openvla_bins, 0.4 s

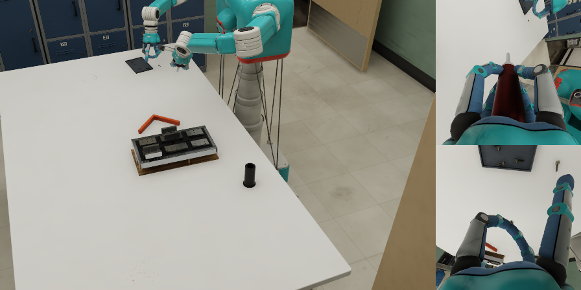R -327 -430 2421, -2 94 34, 98 8 -17, 0, tips 0 -4 111, 89 0 115, 0 4 112, -84 0 117. L -160 -354 2080, -17 18 97, -54 -84 6, 26, tips 0 21 122, 20 0 122, 0 -19 122, -19 0 122. Base. Camera 1233, 1 -79 -61

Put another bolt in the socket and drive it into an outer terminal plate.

137 130 114 115 75 111 0 128 128 128 128 128 128 128 128 128 128 128 128 124 119 150 136 127 131 23 128 128 128 128 128 128 128 128 128 128 128 128 128 128 128
